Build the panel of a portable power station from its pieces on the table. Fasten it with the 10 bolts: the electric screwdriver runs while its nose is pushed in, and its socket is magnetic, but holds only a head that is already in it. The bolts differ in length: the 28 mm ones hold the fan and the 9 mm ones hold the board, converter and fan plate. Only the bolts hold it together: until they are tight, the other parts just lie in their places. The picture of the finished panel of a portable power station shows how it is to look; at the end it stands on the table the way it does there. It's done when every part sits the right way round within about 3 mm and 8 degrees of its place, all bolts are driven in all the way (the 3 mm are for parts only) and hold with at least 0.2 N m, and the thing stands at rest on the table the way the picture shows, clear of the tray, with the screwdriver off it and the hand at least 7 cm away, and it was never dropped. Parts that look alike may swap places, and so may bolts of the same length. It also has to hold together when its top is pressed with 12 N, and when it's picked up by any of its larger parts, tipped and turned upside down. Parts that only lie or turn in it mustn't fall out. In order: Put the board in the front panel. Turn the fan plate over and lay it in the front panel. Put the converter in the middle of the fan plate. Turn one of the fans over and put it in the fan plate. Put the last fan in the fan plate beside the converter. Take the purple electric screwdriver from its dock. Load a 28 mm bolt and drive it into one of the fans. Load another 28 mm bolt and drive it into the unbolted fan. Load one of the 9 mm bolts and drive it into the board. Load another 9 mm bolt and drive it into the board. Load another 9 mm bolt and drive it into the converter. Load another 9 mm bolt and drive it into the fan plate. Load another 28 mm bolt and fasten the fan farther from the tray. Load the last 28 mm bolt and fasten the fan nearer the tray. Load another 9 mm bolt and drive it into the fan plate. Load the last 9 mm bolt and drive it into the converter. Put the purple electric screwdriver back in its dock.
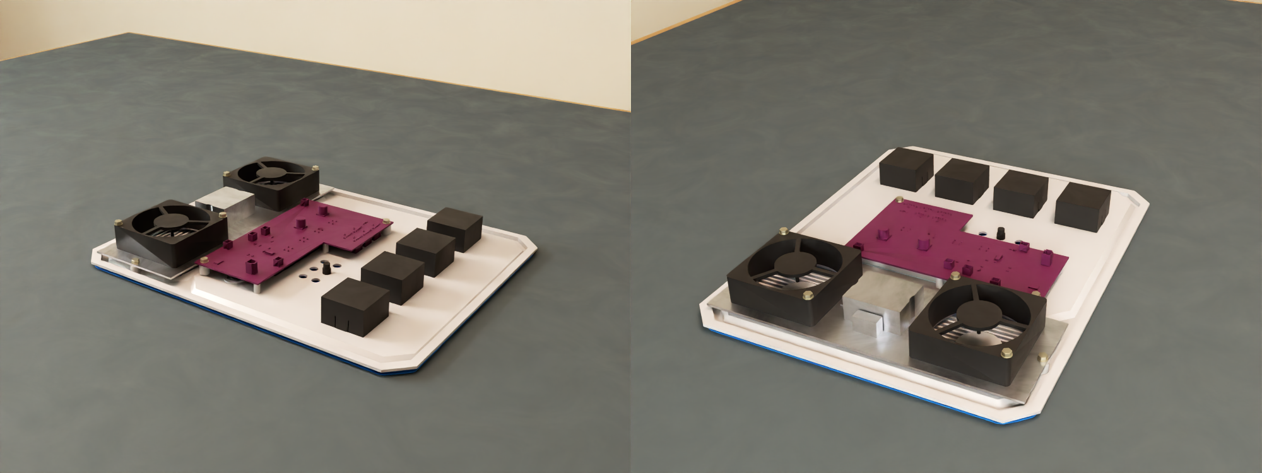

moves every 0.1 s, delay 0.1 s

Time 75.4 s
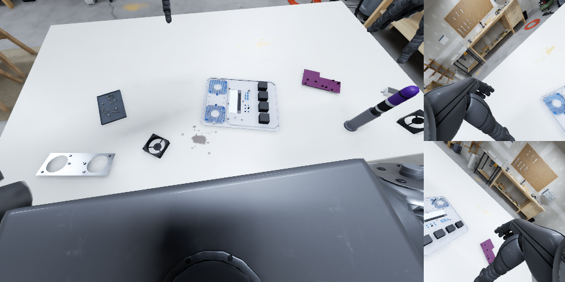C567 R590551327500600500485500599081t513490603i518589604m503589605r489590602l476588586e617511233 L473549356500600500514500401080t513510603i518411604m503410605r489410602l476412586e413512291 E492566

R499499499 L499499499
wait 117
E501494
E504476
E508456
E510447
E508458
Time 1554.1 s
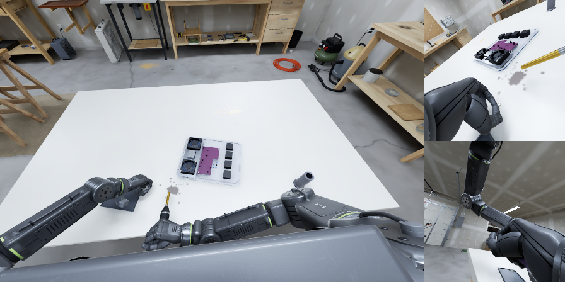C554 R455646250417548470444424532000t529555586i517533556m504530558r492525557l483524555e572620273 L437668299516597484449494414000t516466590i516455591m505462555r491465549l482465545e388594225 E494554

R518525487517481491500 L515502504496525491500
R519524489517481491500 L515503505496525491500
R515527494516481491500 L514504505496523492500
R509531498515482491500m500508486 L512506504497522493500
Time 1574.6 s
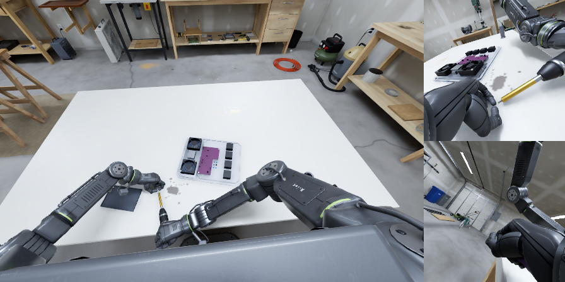C554 R457671250441571463428432484000t529555586i517533556m505530558r493525557l483524555e555611288 L445677301520592466414500450000t514468589i515452591m505462555r491465549l482465545e401607240 E494554

Ri500506492 Li500501500
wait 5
Lt499501500
hold
hold
Rm501508485 Li500499500
hold
hold
hold
hold
Rm500508485
Rl499511485
Li500500501
hold
hold
Lt500500501
Rt499501499
hold
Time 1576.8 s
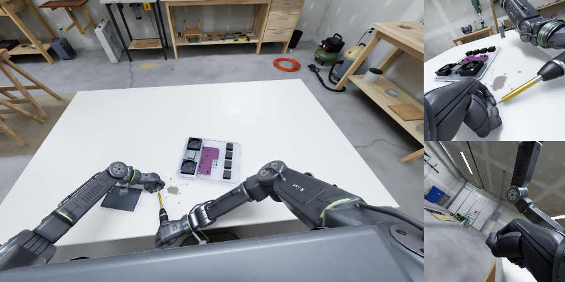C554 R457671250441571463428432484000t529555585i517533556m505530558r493525557l483524555e555611288 L444677301520592466414501450000t513468589i516452591m505462555r491465549l482465545e401607240 E494554

Li499500500
hold
Rl498511485
R503496496m499508486 L502498499t500501500i499499500
R506492489 L502494499
R507490487i499505492 L502492499
R506492488e503498504 Lt501501501i500499500m500500502r500500502l500500501
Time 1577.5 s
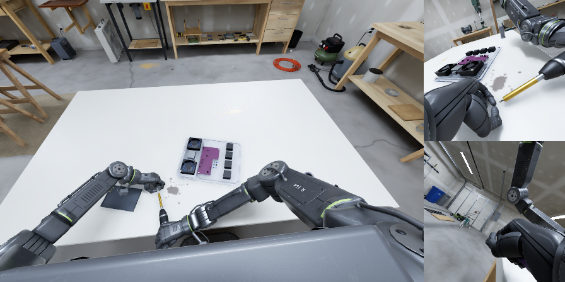C554 R458670248441571463428432484000t529555585i517533556m505530558r493525557l483524555e556611288 L445676301520592466414501450000t513468589i515452591m505462555r491465549l482465545e401607240 E494554

R504495493e493492510 Lt501502501i500499500r500502503l500500502
Re484487515 Lm500502504r501502503l500502504
R502496499500501500500e484486515 L500498500t501502500i500498500m500501504r501502503
R507485496497504502500e505494506 L500494502t500502500m500500504r500500502
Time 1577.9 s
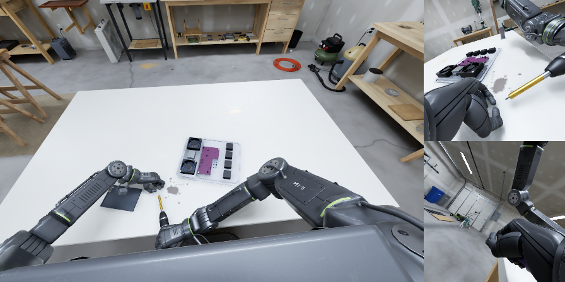C554 R459669246440571463428432485000t529555585i517533556m505530558r493525557l482524555e556610290 L445675301520592466414500450000t514470590i515451591m505464558r492467552l482467547e400606240 E494554

R512472494494507503500e531504495 L500489504r500500502l501500501
R515461497491511505500 L500484508m500500502r500499503l501500501
R513456504488514506500 L500481512r500500502
R506458514486517507500l498510484 L500479517l500500501
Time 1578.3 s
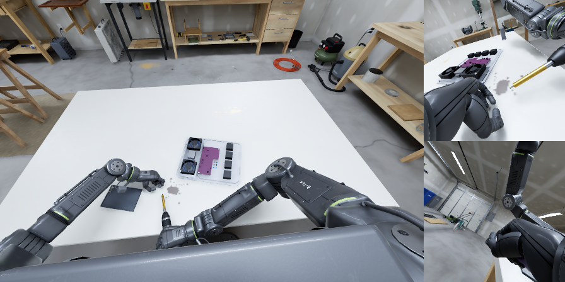C554 R457655248435567464429429496000t529555585i517533556m504530558r493525557l482524555e557604292 L440667306520592466413501451003t514472590i515449591m505463561r492467555l482467549e395601244 E494554

R498462521485518508500 L501479522501500500500
R492467528484518508500 L504480525502500500500
R490470532484518508500 L507483527504500500500
R489472536484518508500e507506490 L511487528505500501500
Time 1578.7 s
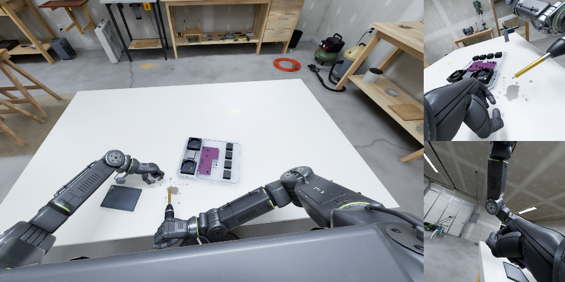C554 R461649252425556466436426520000t529555585i517533556m504530558r493525557l482524555e572612285 L445666309520592467414501450003t514472590i515449591m505464562r492467555l482467550e400605244 E494554

R489471539484518508500 L515490528506500501500
R490472542485518508500 L517492529507500501500
R491472544485518508500i500505492 L518493529507501501500
R493473546485518508500l499511484 L518494528507501501500
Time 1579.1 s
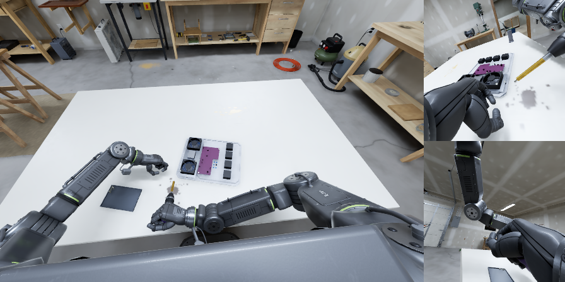C554 R457640264415544472448427544000t529555585i517533556m504530558r493525557l482524555e574614282 L448663318520594472413503450003t514472590i515449591m505464562r492467555l482467550e403605250 E494554

R494473547484519508500m500508485 L518494528507501501500
R496474549484519508500e500507489 L518495528508500501500
R498475550484519508500 L518495528508500501500
R499476552485519507500 L518494528508500500500
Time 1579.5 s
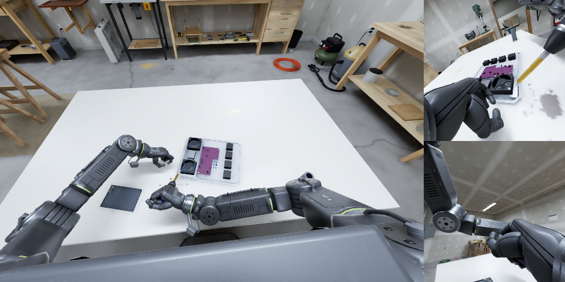C554 R454632279407532482464433565000t529555585i517533556m504530558r493525557l483524555e575616278 L454662328519596479413506451003t514472590i515449591m505464562r492467555l482467550e407606256 E494554

R500476554485519507500e494505494 L518495528507500501500
R502477556484518507500 L518494528507500501500
R503478557484518507500 L518495528507501501500
R505480557484518507500 L518495528508501501500
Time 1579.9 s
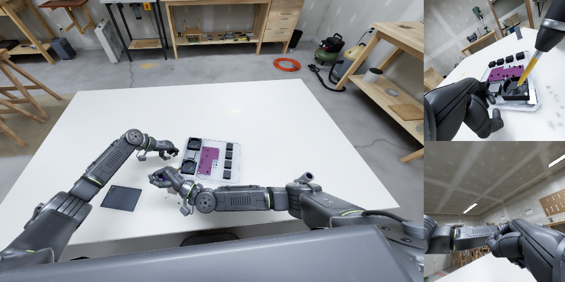C554 R454624296403523495482443580000t529555585i517533556m504530558r493525557l483524555e574618276 L459660337518597486413509452003t514472590i515449591m505464562r492467555l482467550e412607262 E494554

R507481558484519507500 L518495528508501501500
R509483559484519507500e489500505 L518494528508500501500
R510485559484519507500m500508486 L519493528508500501500
R512486560484519507500 L519494528507500500500
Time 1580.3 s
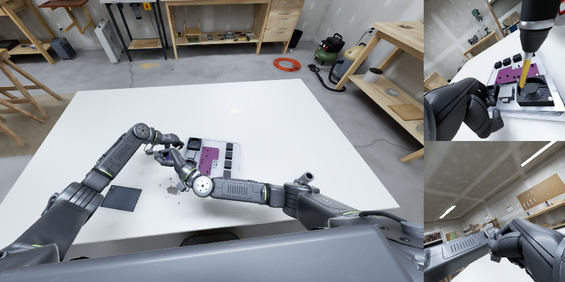C554 R456619315402516510502458591000t529555585i517533556m505530558r493525557l483524555e571618276 L464659346517598494412512454003t514472590i515449591m505464562r492467555l482467550e418606268 E494554

R513487561484519507500 L518494528507500500500
R515488561484519507500t499501500 L517495527507500501500
R517489561484518507500e486491515 L517494526507500501500
R519491560484518507500 L515495523507500501500
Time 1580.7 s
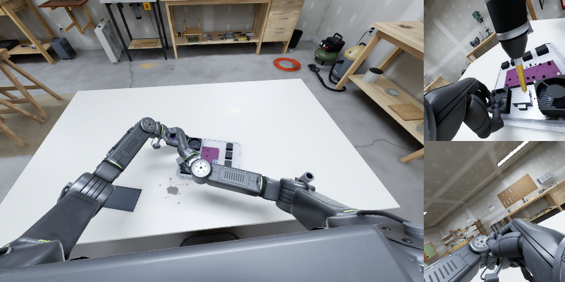C554 R459615334404511526523475594000t529555586i517533556m505530558r493525557l483524555e567617278 L469658355517599500412515455003t514472590i515449591m505464562r492467555l482467550e424605274 E494554

R521493559484518507500e488486521 L514497521506500501500
R520496554485517506500 L511501517505500501500
R518500547487515505500 L509505513
R514505534491511503500t500502499 L506508508503500500500
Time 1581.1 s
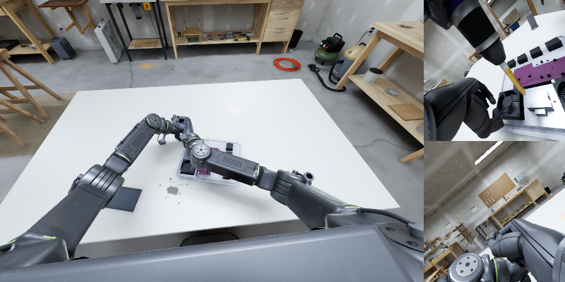C554 R465613352409510541541493591000t529555586i517533556m505530558r493525557l483524555e564614283 L473657362516599506412517456003t514472590i515449591m505464562r492467555l482467550e430603279 E494554

R509510521494507502500 L504509504
R505511510 L503509501
R502511503t499502499i501505492 L502508500
R501507500 L501506499
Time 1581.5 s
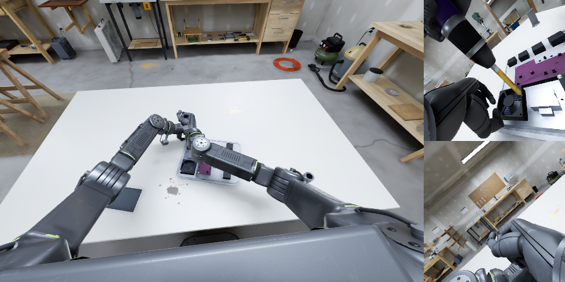C554 R468616360413510547548500588000t530555586i517533556m505530558r493525557l483524555e561613285 L474660364516598508412518456003t514472590i515449591m505464562r492467555l482467550e434602281 E494554

R501504499499501499500
hold
L500499498
Ri500505492
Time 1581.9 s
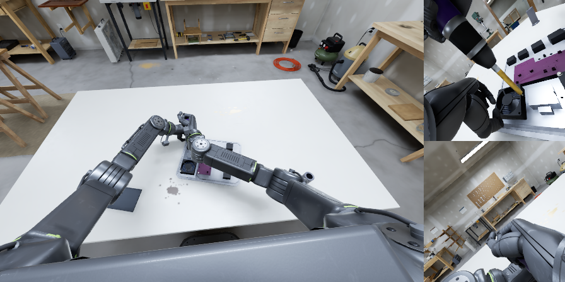C554 R468618360413511548548500588000t529555586i517533556m505530558r493525557l483524555e561614284 L474662364516598508412518456003t514472590i515449591m505464562r492467555l482467550e436602282 E494554

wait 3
R500498499499500500500
Rt499502498
hold
hold
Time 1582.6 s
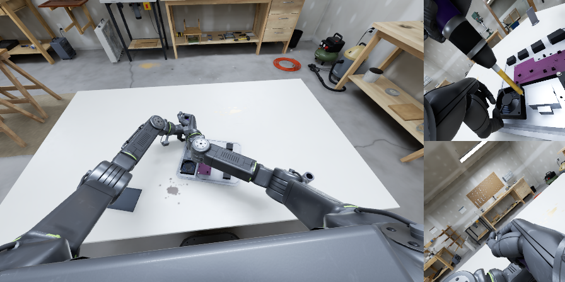C554 R468618360413511548549501587000t529555585i517533556m505530558r493525557l483524555e561614284 L474662364516598508412518456003t514472590i515449591m505464562r492467555l482467550e435602282 E494554

Rl498510483
hold
hold
Rt499501500
hold
Rl499511484
hold
Rt499501499
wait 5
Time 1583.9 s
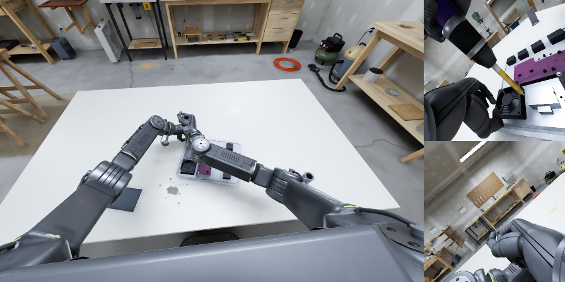C554 R468618360413511548548501587000t529555585i517533556m505530558r493525557l483524554e561614284 L474662364516598508412518456003t514472590i515449591m505464562r492467555l482467550e435602282 E494554

hold
Rt499501500
hold
Rl499511485
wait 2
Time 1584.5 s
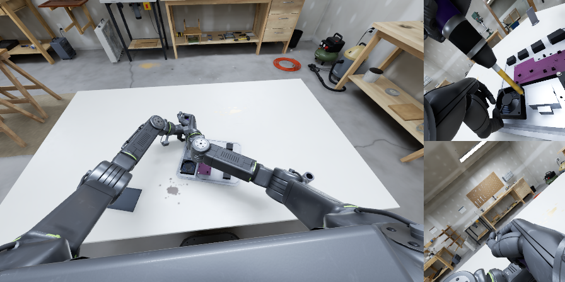C554 R468618360413511548548501587000t529555586i517533556m505530558r493525557l483524554e561614284 L474662364516598508412518456003t514472590i515449591m505464562r492467555l482467550e435602282 E494554

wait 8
Rt500501499
hold
hold
hold
hold
hold
Rt499502499
hold
hold
hold
Rt499501499
hold
hold
R500499499
R500499500
R499502500
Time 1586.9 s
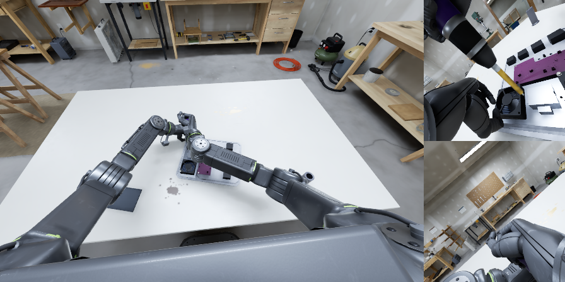C554 R468618360413511548548501587000t529555585i517533556m505530558r493525557l483524554e561614284 L474662364516598508412518456003t514472590i515449591m505464562r492467555l482467550e435602282 E494554

R500507500l498511485
R500511499t499501500
R500513498
R501510498
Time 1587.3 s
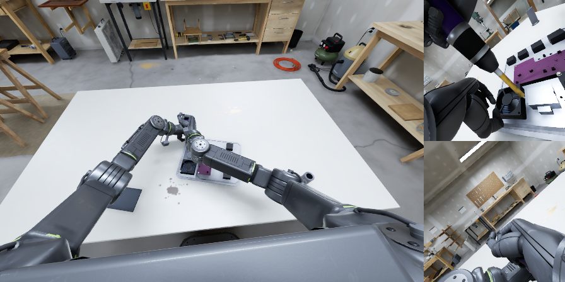C554 R468620360413511548548501587000t529555585i517533556m505530558r493525557l482524555e560614284 L474662364516598508412518456003t514472590i515449591m505464562r492467555l482467550e435602282 E494554

hold
R501502499
hold
hold
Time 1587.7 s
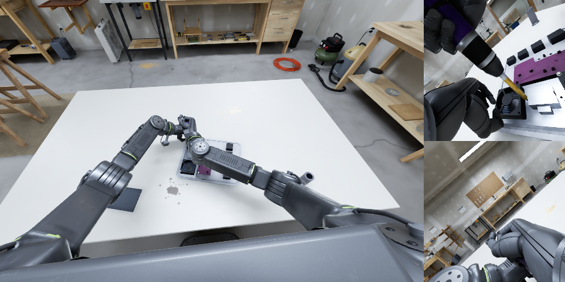C554 R468623360413511548549501587000t529555586i517533556m505530558r493525557l482524555e559615283 L474662364516598508412518456003t514472590i515449591m505464562r492467555l482467550e435602282 E494554

Rl499511485
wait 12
Rt499502499
hold
hold
hold
hold
hold
hold
Ri499505492
hold
hold
hold
hold
Rl498511486
Ri500505492
hold
hold
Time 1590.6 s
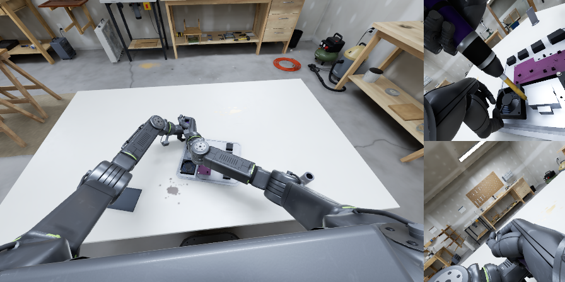C554 R468623360413511548548501587000t529555586i517533556m505530558r493525557l482525555e559615283 L474662364516598508412518456003t514472590i515449591m505464562r492467555l482467550e435602282 E494554

Rl499510485
Rt500501499
hold
hold
Rt499501499
hold
Rl499510484
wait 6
Rt499501500l498510484
hold
hold
hold
Rl499510484
hold
hold
R500499498
R500500497
hold
R500501498
Rt500502499
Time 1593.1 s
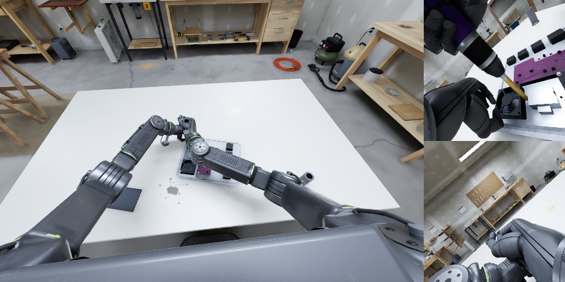C554 R468623360413511548549501587000t529555586i517533556m505530558r493525557l482524555e559615283 L474662364516598508412518456003t514472590i515449591m505464562r492467555l482467550e435602282 E494554

R501501499
R501501499
R501501498l499510483
R501501498
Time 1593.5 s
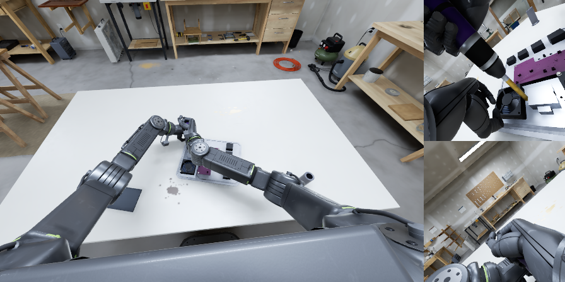C554 R468623360413511548548501587000t530555586i517533556m505530558r493525557l482524555e559615283 L474662364516598508412518456003t514472590i515449591m505464562r492467555l482467550e435602282 E494554

R501502498
R501502499
R500503499
R500503499t499501499
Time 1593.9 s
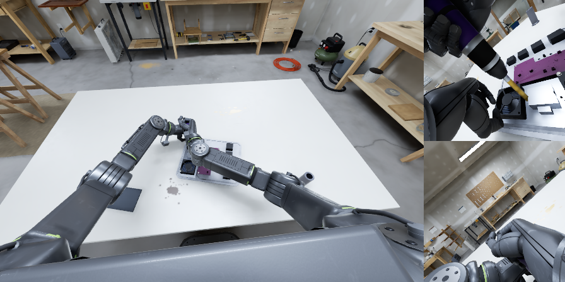C554 R468624360413511548548501587000t530555586i517533556m505530558r493525557l483524554e559615282 L474662364516598508412518456003t514472590i515449591m505464562r492467555l482467550e435602282 E494554

R500503499
R501502499
R501499499
hold
